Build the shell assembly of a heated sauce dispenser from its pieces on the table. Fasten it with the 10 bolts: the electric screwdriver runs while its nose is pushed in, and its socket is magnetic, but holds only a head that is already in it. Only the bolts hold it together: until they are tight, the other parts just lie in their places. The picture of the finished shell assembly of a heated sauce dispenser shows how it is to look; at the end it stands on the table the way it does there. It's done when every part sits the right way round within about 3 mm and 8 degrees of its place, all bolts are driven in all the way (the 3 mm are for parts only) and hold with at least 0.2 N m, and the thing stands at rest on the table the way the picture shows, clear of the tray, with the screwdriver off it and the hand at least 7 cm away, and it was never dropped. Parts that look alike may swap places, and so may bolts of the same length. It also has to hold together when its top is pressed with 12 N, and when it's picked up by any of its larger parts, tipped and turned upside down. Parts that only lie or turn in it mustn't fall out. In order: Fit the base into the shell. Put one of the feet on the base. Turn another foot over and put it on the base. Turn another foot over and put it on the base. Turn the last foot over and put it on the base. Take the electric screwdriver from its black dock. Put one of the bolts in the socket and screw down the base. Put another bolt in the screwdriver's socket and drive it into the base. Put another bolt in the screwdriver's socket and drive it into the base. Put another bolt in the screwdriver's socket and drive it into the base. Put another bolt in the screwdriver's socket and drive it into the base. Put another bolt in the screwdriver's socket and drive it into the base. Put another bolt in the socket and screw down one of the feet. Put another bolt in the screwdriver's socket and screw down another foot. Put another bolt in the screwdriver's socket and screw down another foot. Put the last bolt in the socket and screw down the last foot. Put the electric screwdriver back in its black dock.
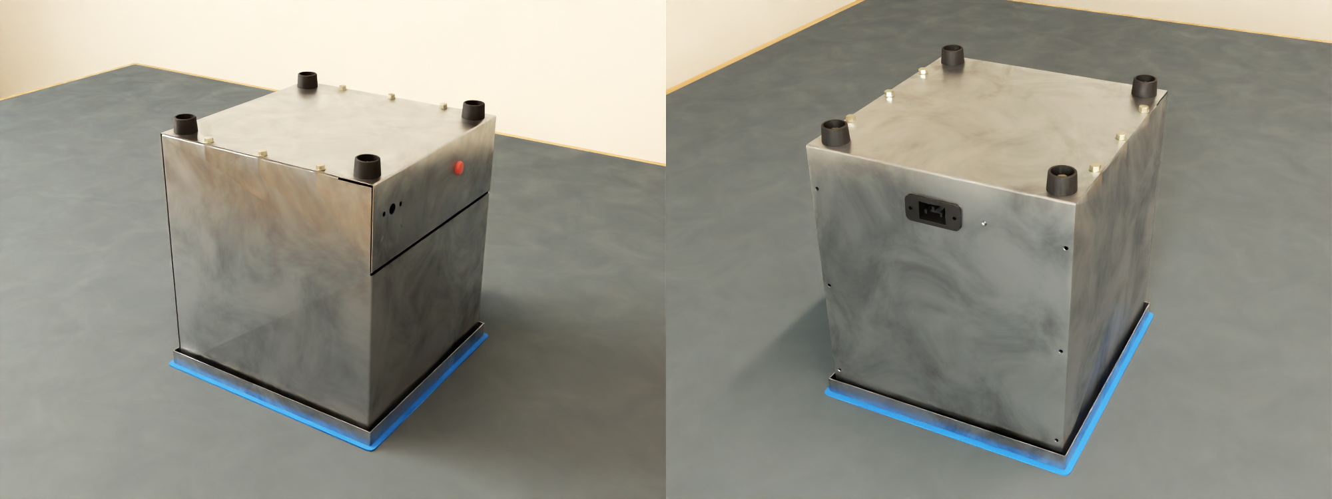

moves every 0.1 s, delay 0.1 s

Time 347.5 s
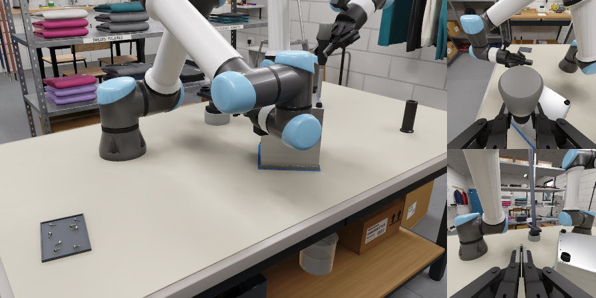C523 R513577506463505593593500537002 L570549534434557452441500581029

hold
R500500500 L500502500
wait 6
L501500500
L501500499
L501501498
L500502500
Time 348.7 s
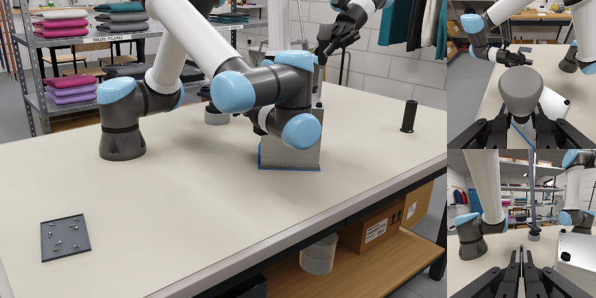C523 R513577506463506593593500537002 L570549533434557452441500581029

L498502503
L498502504
L501502502
hold
L499502498
